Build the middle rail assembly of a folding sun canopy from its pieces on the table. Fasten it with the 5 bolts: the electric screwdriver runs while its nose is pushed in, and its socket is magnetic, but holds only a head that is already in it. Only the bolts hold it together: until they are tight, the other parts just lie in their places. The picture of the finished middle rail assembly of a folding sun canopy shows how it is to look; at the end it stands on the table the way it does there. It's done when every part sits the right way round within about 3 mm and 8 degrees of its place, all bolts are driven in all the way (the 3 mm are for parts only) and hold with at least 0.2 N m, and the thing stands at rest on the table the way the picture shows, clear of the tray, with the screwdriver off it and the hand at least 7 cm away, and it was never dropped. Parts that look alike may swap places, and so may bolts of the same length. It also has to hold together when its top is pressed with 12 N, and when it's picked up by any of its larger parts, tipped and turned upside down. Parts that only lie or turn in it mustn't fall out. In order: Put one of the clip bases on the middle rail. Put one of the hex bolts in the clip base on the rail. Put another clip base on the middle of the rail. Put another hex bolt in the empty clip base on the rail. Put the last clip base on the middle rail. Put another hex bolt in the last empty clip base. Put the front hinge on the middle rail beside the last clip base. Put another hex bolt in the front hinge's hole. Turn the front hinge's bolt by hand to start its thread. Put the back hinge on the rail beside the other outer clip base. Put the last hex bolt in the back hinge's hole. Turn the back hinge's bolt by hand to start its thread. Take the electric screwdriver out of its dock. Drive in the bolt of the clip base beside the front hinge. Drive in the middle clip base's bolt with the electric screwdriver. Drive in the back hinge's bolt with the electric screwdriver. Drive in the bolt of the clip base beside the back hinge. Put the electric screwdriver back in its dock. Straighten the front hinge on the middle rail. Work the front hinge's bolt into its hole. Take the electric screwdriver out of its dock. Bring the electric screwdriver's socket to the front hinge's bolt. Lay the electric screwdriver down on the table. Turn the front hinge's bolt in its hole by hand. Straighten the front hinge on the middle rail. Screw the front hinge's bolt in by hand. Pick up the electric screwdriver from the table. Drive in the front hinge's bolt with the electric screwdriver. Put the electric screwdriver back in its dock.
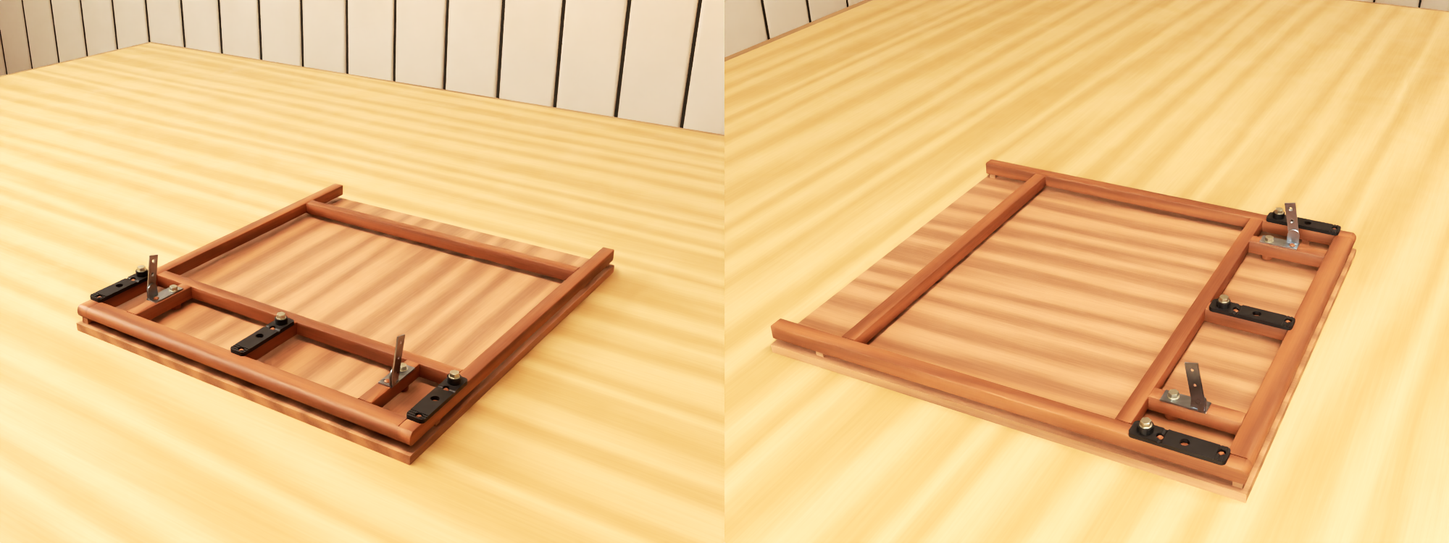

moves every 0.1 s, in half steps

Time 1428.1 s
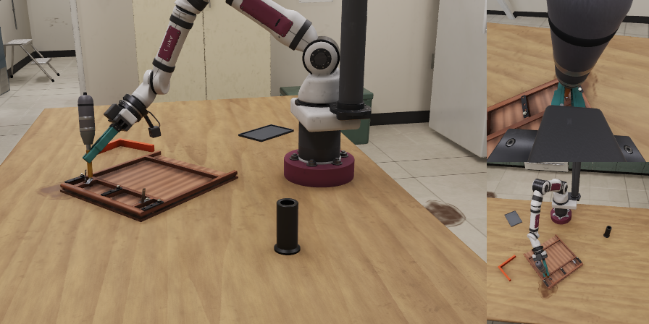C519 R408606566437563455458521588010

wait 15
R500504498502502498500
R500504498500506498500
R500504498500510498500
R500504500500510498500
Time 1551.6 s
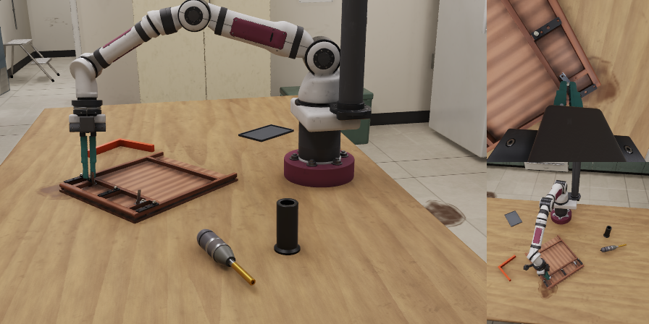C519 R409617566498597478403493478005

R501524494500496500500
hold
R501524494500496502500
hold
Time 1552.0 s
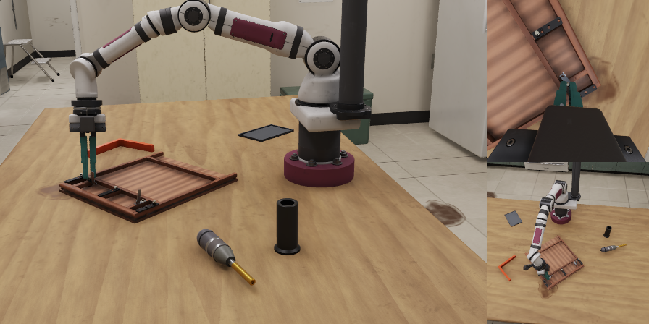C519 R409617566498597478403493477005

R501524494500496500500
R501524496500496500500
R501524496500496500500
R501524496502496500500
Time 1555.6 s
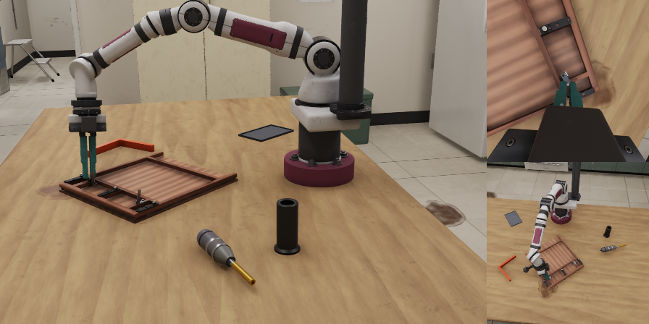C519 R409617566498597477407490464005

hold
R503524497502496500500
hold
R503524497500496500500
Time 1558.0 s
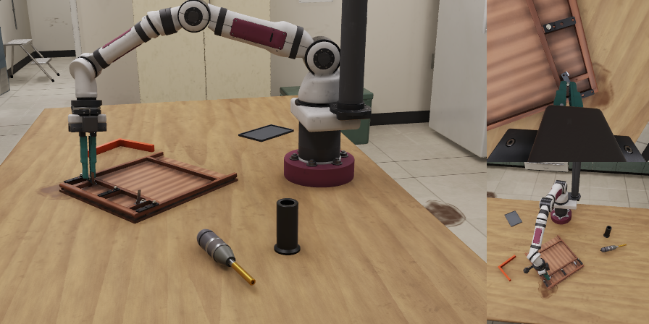C519 R409617566498597478410488457005

R503516497
R502508498500504500500
R502506498500532492500
R502506498499558485500
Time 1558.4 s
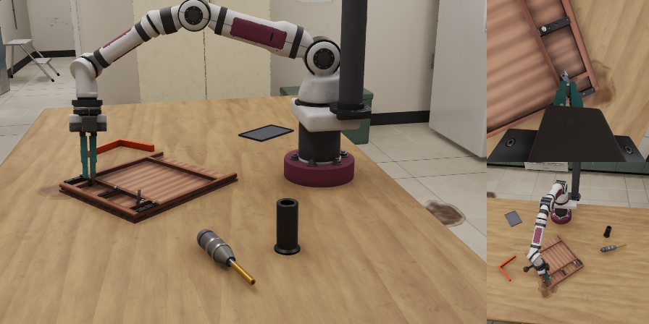C519 R409617566498597478405491471006

R502508498501548488500
hold
hold
hold
hold
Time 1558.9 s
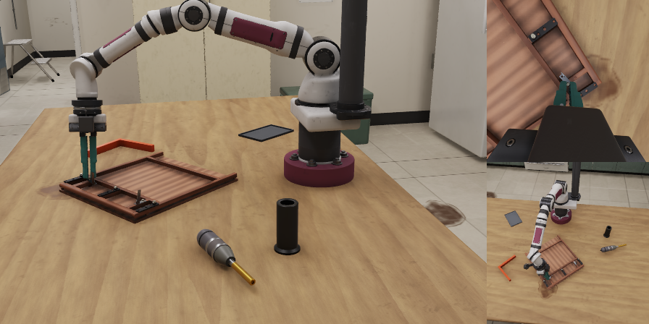C519 R409617566498598478401494485005

R500506498500500500490
hold
hold
hold
R500508498
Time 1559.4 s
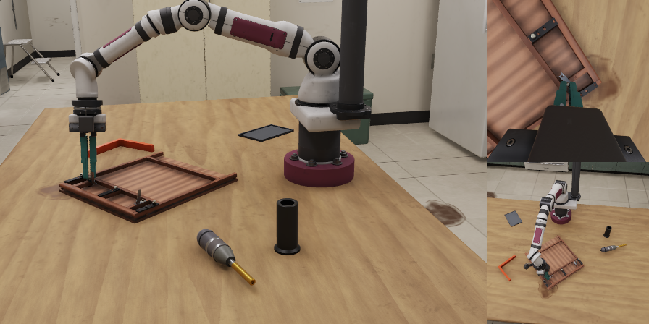C519 R409617566498598478401494485005

R500510498
R501514496
R501516496
R501520496
R501522496
R501524496
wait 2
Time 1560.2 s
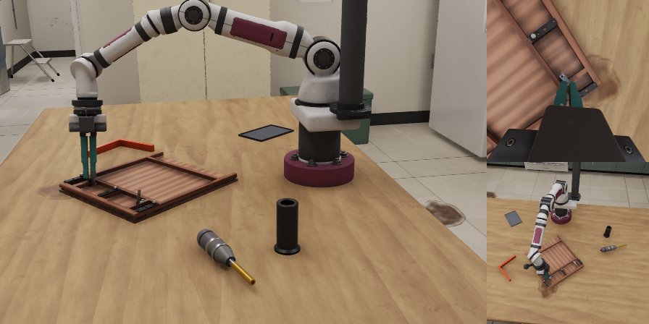C519 R410617566498598478401494485005

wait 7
R501524496500498500500
hold
R501524496500498500500
R501524496500498500500
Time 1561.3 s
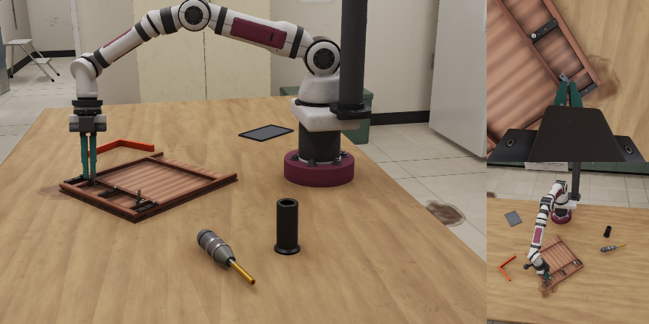C519 R410617566498597478401494484005

hold
R501524494500496500500
hold
hold
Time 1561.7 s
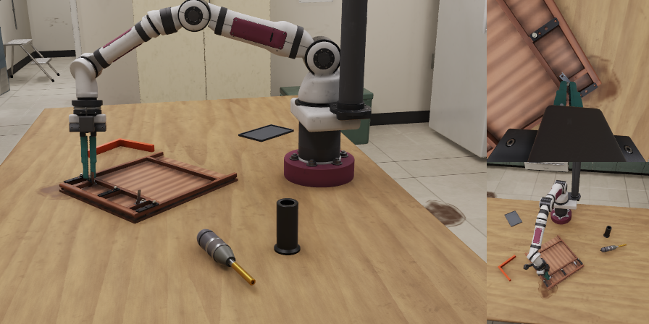C519 R409617566498597478402494482005

R501524496500498500500
R501524496500496500500
hold
R501524494
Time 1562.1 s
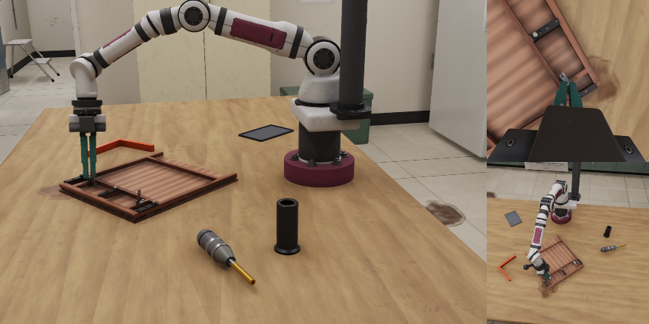C519 R409617566498597478402494481005

R501524494502496502500
hold
R501524494500496500500
hold
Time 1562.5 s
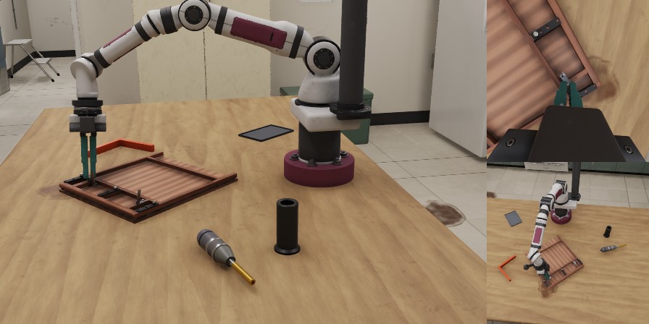C519 R409617566498598478402493480005

hold
R501524496500496500500
hold
hold
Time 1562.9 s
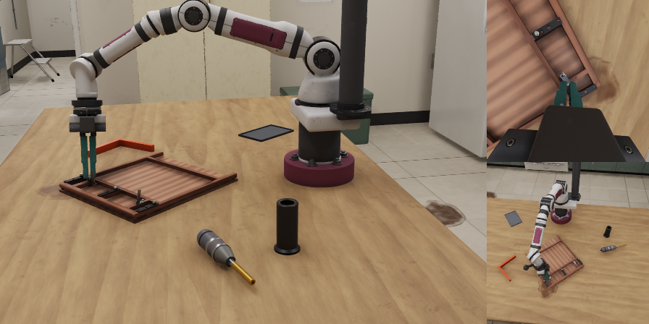C519 R409617566498597478403493478005

R501524496500496500500
hold
R501524496502496502500
hold
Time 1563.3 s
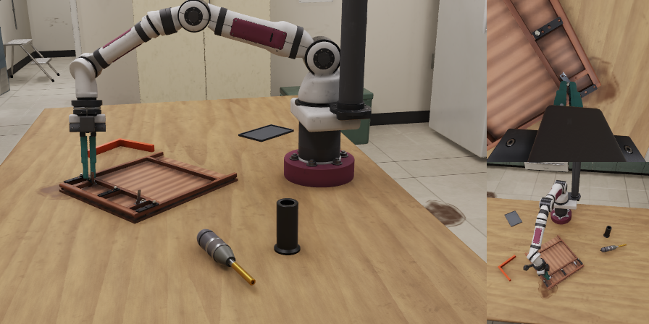C519 R409617566498597478403492477005

hold
R501524494500496500500
hold
R501524496500496500500
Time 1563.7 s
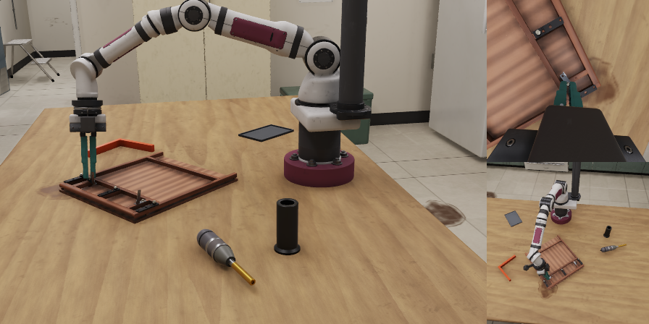C519 R409617566498597478403492475005

hold
R501524496500496500500
hold
R501524496502496500500
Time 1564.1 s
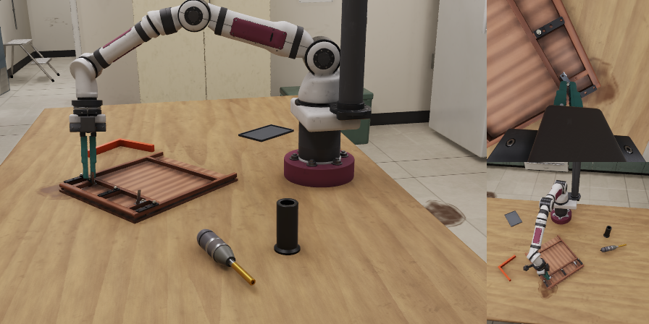C519 R409617566498597477404492474005

hold
R501524494500496500500
R501524494500496500500
R501524494500496502500
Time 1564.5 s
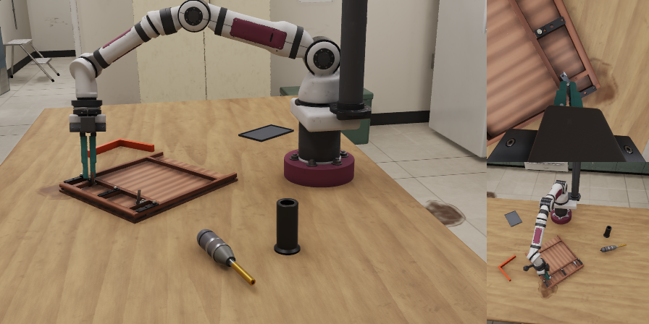C519 R409617566498597478404492473005

R501524494500496502500
R501524494500496500500
hold
R501524496500496500500
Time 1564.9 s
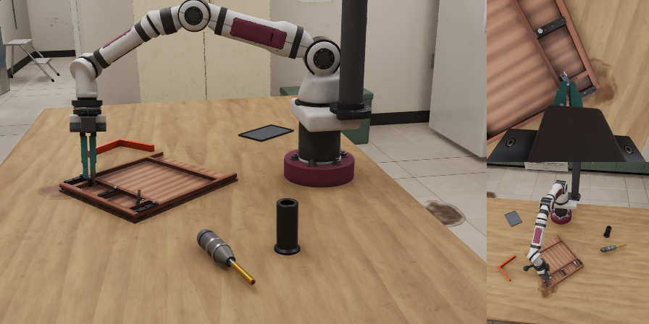C519 R409617566498597478405491471005

hold
R501524496502496500500
R501524496502496500500
hold
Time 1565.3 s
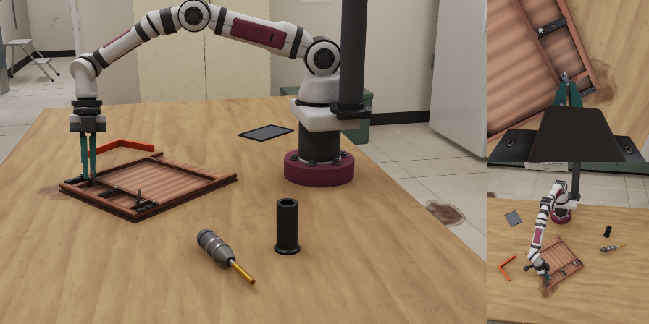C519 R409617566498598478405491470005

R501524496500496502500
R501524496500494502500
hold
R501524494502496500500
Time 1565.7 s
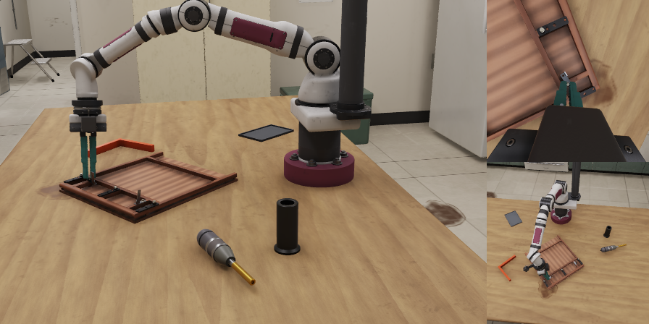C519 R409617566498597477406490468005

R501524494502496500500
hold
R501524494500496500500
R501524494500496500500
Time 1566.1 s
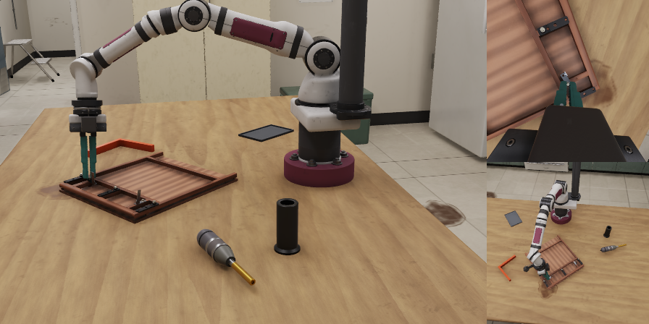C519 R409617566498597478406490467005

R501524494500496500500
R501524494500496500500
R501524494500496500500
R501524494500494502500
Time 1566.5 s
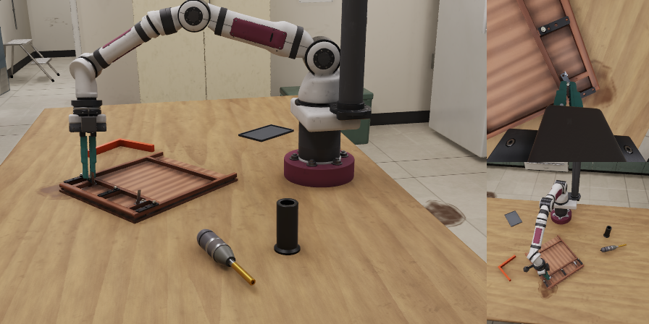C519 R409617566498597478407490466005

hold
hold
R501524494500496500500
hold
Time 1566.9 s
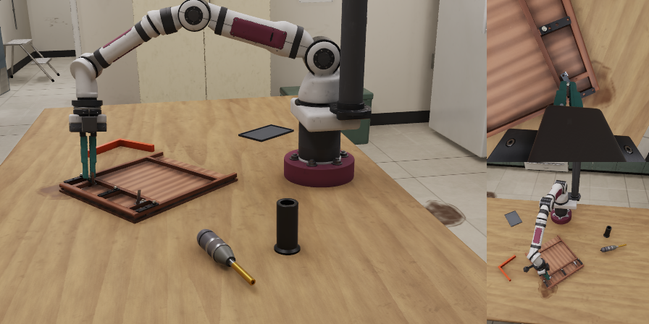C519 R409617566498597478407489464005

R501524494500496500500
R501524494500496500500
R501526494
R501526494500496500500
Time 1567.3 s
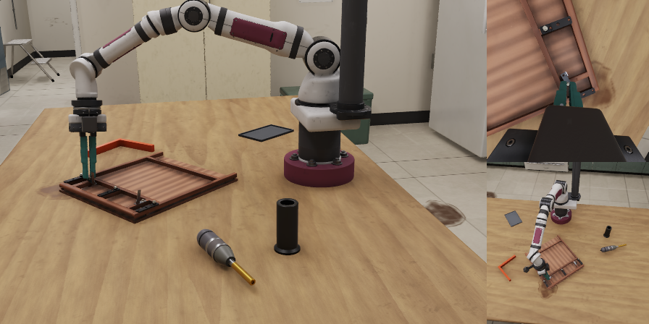C519 R409617566498597478408489463005

hold
R501526494502496500500
R501526494502494502500
hold
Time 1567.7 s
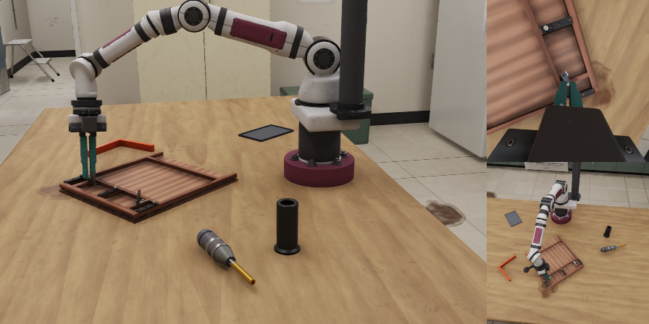C519 R409617566498598478409489461005

R501526496500496500500
R501526496500496500500
hold
hold
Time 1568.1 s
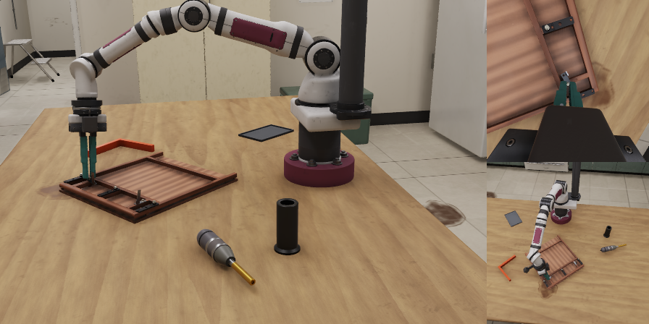C519 R409617566498597478409489460005

R501524496502496500500
hold
R501524496500494500500
hold
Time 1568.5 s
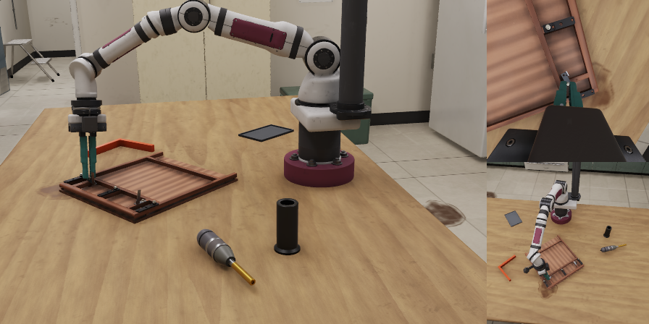C519 R409617566498597477410489458005

R501524496502496502500
R503524497502496502500
hold
hold
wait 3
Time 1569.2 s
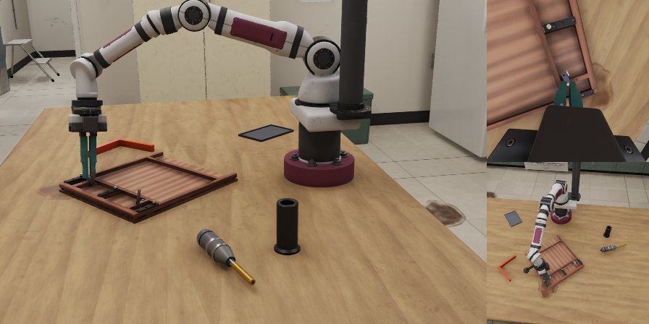C519 R409617566497597478411488457005

R503524497500498498509
R503518497
R502512498
R502508500501524494500
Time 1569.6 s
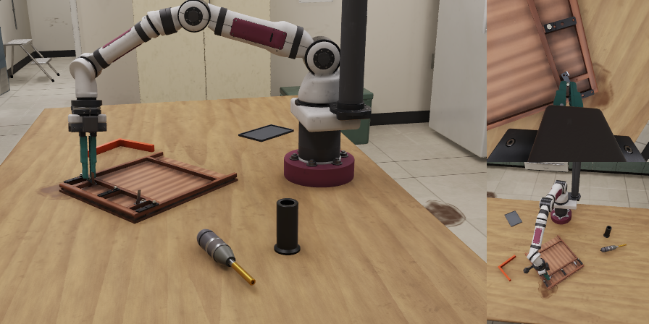C519 R409617566498597478410488458005

R504508501501556488500
R504508501499554487500
R502508500500528492500
hold
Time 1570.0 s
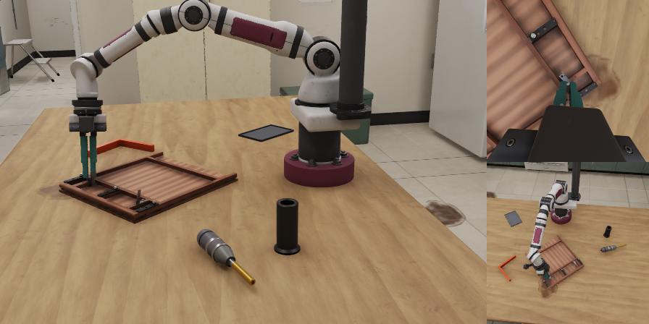C519 R409617566498597478401494485005

hold
hold
R502508498500500500490
hold
hold
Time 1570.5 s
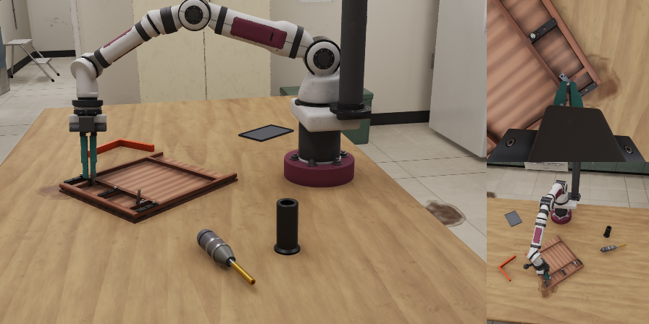C519 R409617566497597478401494486005

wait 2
R502512498
R502514498
R501518496
R501520496
R501524494
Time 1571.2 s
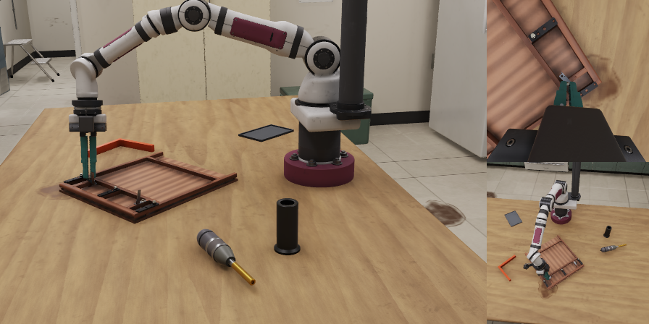C519 R409617566498597478401494485005

R501526494
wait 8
R501526494500498500500
hold
hold
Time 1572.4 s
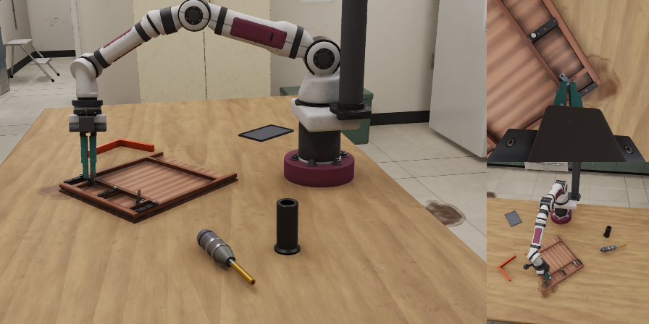C519 R409617566498597478401494484005

R501526494500498500500
hold
R501526494502498500500
R501526494502498500500
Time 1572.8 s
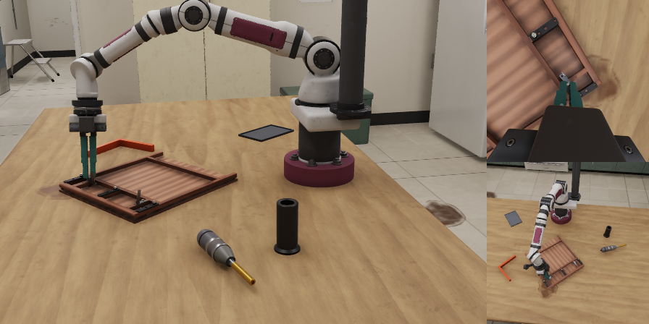C519 R409617566497597478402494483005

R501526494500496500500
hold
hold
R501526494500498500500
